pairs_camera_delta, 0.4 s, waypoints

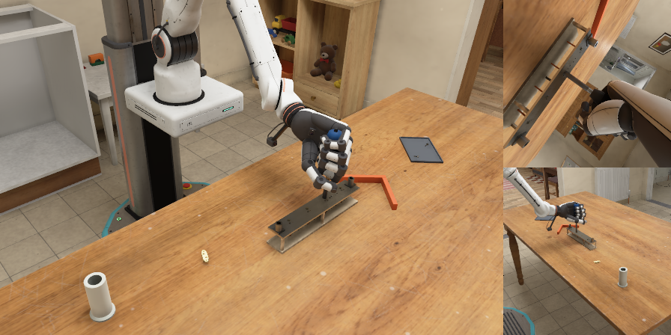R 161 37 979, -12 70 -70, 98 21 5, 0, tips 49 92 145, 29 60 90, 8 55 92, -14 51 85, -31 49 81. Base. Camera 717, 1 -84 -55

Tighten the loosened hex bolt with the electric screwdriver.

position x=+0 y=+2 z=+2 rotation rx=-0.8 ry=-0.4 rz=+0.4 thumb thumb_x=+0 thumb_y=+0 thumb_z=+0 index index_x=+0 index_y=+1 index_z=-5 middle middle_x=-1 middle_y=+11 middle_z=-4 ring ring_x=-2 ring_y=+10 ring_z=-4 little little_x=+0 little_y=+6 little_z=-9 | base forward=+0 left=-1 turn_left=+0.0
